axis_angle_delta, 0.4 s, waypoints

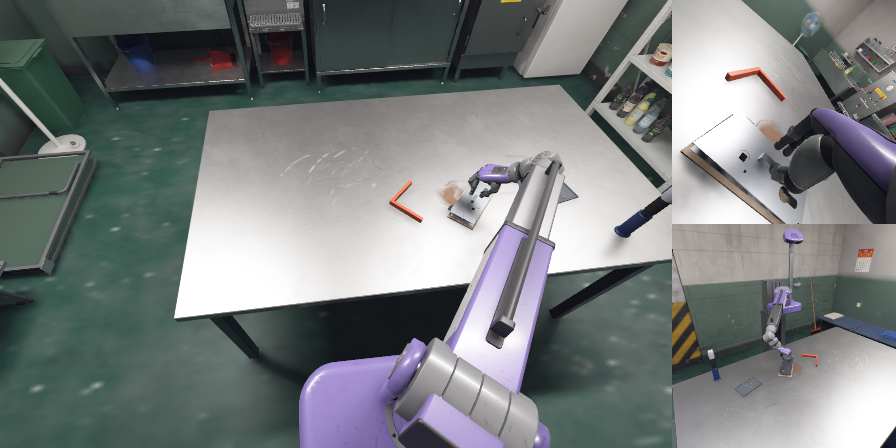R 683 -396 68, 10 2 -99, 61 79 8, 18, tips 16 31 122, 24 64 123, 7 64 123, -9 31 78, -18 32 70. Base. Head -6 55. Camera 28 162 894, 57 -6 -82, -10 -99 0

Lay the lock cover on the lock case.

position: 0.2 -0.4 2.4; rotation: 0.75 0.49 -0.44 0.1; gripper: 1.7; thumb: 0.0 0.0 0.0; index: 0.0 0.0 0.0; middle: 0.0 0.0 0.0; ring: 0.0 0.0 -0.1; little: 0.0 0.0 0.0
